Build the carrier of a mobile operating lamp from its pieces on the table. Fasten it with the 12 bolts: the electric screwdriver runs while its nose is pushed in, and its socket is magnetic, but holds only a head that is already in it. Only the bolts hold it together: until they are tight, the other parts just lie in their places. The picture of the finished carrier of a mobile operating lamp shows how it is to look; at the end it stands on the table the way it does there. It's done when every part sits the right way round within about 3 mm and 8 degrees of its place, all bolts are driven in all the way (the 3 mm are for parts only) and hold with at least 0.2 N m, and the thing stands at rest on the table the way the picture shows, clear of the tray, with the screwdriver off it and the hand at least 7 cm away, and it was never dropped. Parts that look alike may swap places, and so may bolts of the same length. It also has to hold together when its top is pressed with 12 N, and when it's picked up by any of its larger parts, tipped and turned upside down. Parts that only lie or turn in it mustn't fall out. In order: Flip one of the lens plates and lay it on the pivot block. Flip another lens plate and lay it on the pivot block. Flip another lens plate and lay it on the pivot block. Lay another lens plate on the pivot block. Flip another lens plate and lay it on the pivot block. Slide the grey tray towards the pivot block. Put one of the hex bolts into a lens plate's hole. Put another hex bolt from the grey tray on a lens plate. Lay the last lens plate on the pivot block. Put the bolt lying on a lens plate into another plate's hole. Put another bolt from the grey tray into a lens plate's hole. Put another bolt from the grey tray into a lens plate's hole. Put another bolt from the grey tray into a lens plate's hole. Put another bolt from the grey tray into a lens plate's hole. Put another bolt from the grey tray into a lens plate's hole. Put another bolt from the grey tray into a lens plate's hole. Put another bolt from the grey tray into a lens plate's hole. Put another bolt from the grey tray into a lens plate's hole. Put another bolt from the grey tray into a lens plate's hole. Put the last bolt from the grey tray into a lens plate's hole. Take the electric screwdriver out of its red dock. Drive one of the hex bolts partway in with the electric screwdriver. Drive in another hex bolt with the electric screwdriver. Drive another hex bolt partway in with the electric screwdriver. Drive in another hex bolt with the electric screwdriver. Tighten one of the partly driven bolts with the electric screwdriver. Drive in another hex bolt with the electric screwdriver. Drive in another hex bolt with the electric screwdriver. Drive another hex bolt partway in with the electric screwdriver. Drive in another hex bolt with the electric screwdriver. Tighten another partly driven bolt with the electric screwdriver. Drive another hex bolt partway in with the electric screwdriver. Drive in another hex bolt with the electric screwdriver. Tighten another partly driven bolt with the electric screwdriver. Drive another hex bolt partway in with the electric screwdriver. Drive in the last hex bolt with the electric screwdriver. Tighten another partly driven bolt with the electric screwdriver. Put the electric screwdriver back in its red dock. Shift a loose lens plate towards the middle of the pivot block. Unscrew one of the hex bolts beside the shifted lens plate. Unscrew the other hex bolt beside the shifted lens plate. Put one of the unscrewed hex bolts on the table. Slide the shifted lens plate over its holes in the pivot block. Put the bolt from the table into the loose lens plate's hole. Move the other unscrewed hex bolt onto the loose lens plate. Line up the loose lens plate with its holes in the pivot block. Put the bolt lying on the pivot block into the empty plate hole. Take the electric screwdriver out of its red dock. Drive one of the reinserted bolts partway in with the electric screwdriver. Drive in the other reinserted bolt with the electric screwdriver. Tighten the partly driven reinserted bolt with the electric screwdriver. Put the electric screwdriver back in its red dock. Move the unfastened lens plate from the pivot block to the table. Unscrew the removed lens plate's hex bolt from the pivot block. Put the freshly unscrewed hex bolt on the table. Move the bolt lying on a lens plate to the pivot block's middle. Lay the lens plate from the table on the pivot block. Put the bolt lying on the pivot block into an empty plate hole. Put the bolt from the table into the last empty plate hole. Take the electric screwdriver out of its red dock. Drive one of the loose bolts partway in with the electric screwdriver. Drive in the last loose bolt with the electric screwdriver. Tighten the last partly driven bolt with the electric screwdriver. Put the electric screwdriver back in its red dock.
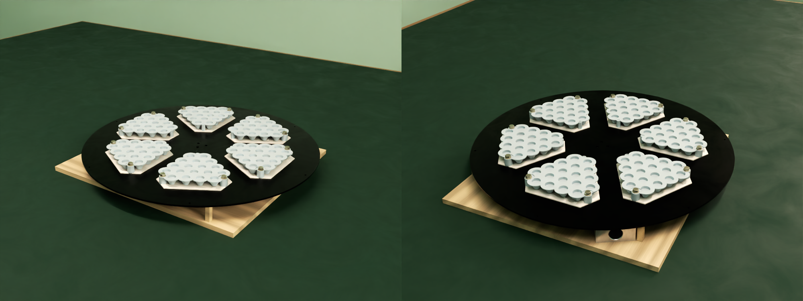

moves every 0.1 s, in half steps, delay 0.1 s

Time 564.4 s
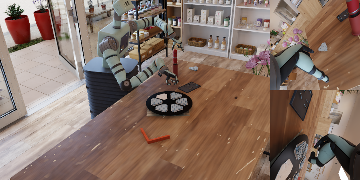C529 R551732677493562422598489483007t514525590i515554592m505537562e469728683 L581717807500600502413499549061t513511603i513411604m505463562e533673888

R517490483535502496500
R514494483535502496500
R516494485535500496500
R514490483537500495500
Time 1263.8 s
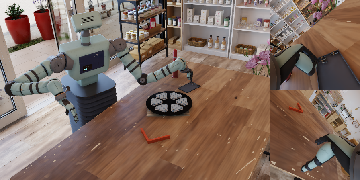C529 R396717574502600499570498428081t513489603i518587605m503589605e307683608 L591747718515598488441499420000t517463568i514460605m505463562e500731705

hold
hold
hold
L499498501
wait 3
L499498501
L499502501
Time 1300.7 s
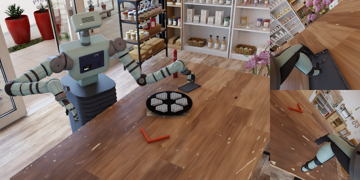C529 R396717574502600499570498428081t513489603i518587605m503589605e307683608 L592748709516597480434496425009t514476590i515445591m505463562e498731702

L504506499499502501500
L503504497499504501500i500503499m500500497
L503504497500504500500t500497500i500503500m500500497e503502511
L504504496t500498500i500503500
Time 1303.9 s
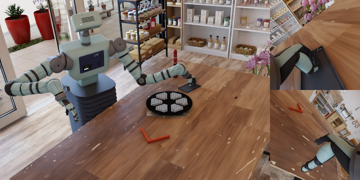C529 R396717574502600499570498428081t513489603i518587605m503589605e307683608 L593754708515597479431495428000t515467589i516455590m505464555e498732705

Lt500498500i500501500m500499500
Lm500500501
hold
Li500502500m500500501
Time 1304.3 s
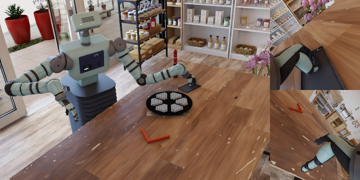C529 R396717574502600499570498428081t513489603i518587605m503589605e307683608 L593754708515597479431495428000t515466589i516455590m505463555e498732705

hold
hold
Lt500498499
L500498500
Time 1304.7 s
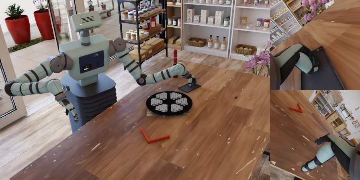C529 R396717574502600499570498428081t513489603i518587605m503589605e307683608 L593754708515597479431495428000t515466589i516455590m505463556e498732705

L500494500
L500488500501502501500m500500499
L500484500503504503500
L500484500504508501500t500498500
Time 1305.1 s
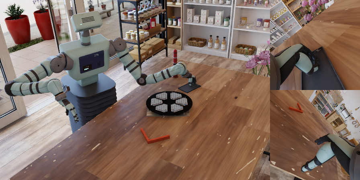C529 R396717574502600499570498428081t513489603i518587605m503589605e307683608 L594752707514597480430495429000t515466589i516455591m505463555e499731705

L500488500506514503500
L500492500507516504500m500500501
L500494500508516506500
L500494500508516506500
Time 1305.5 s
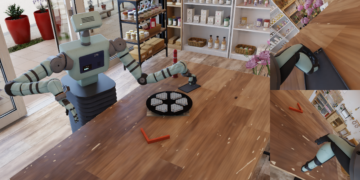C529 R396717574502600499570498428081t513489603i518587605m503589605e307683608 L594751707508598484422497437000t515466590i516455591m506463556e500731706

L500494500507516504500m500500501
L499492499507516504500
L500492497508516506500
L500492497508514506500
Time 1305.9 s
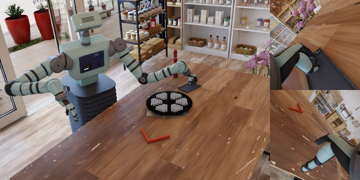C529 R396717574502600499570498428081t513489603i518587605m503589605e307683608 L594750706503599490415497447000t515466590i516455591m506463556e502730707

L499492499507514504500
L500492500507516504500t500499499m500500501
L500492500507516504500
L499494499507516504500
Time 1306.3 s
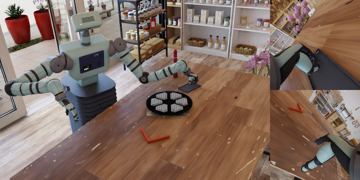C529 R396717574502600499570498428081t513489603i518587605m503589605e307683608 L594749706498600496410497457000t515466590i516455591m506463557e503730708

L499494499510516504500t500499500
L501494499508516506500
L501494499507516504500
L500494500507516504500
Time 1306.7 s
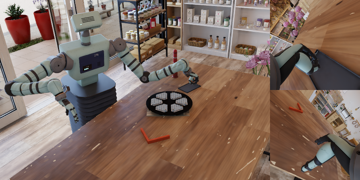C529 R396717574502600499570498428081t513489603i518587605m503589605e307683608 L595748705495600503405496469000t515466590i516455591m506463557e505729709

L499492499507516504500
L499492499508516506500
L499492499508516506500
L499492499507516504500
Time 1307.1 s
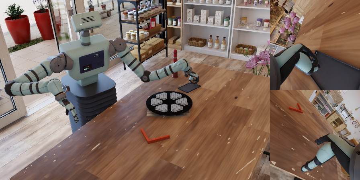C529 R396717574502600499570498428081t513489603i518587605m503589605e307683608 L595747705491599511402493480000t515466590i516455591m506463557e506728710

L499492499507516504500
L499492499508516503500
L499492499508514503500
L499494499508514500500
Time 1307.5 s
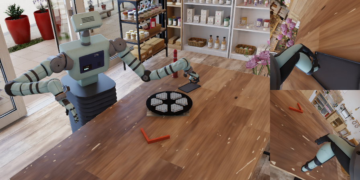C529 R396717574502600499570498428081t513489603i518587605m503589605e307683608 L595746704490598518401492491000t515466590i516455591m506463557e507727711

L497494497510516499500
L497492497510516499500
L499492499508516500500e503502517
L497494500507516499500
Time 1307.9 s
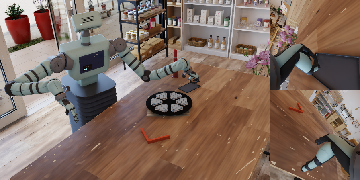C529 R396717574502600499570498428081t513489603i518587605m503589605e307683608 L595745703494596527400492503000t515466590i516455591m506463557e507728713

L497496500509516497500
L497494500510516499500
L497492500510516499500
L499492499509516497500
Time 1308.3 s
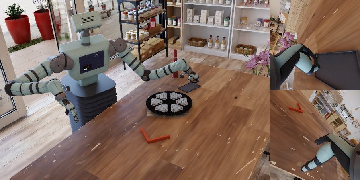C529 R396717574502600499570498428081t513489603i518587605m503589605e307683608 L594744703499594534401493515000t515466590i516455591m506463557e507729716

L499492499509516497500
L499494499508516500500
L497494497508516500500
L497494500509514497500
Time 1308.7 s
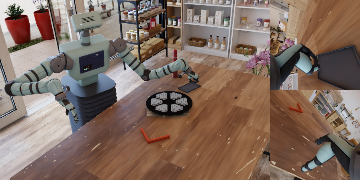C529 R396717574502600499570498428081t513489603i518587605m503589605e307683608 L594743702504591541404493527000t515466590i516455591m506463557e507729718

L497492500509514497500
L499492499510516499500
L497494500510516499500
L497494500509516497500
